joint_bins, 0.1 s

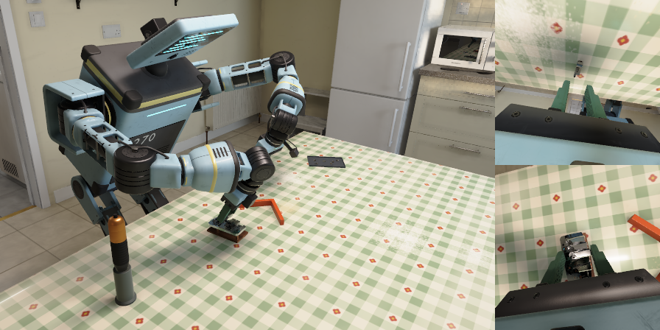R joints 115 17 -89 75 -73 103 -124, 490 -82 820, -47 -3 -88, -7 100 0, 49. L joints 143 42 -125 111 -58 82 51, 389 228 837, -47 4 -88, -8 -100 0, 30. Torso joints 332. Base. Camera 1109 -866 1429, -52 74 -41, 81 59 3

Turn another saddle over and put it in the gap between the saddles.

128 128 128 128 128 128 128 97 128 128 128 128 128 128 128 69 128 128 128 128
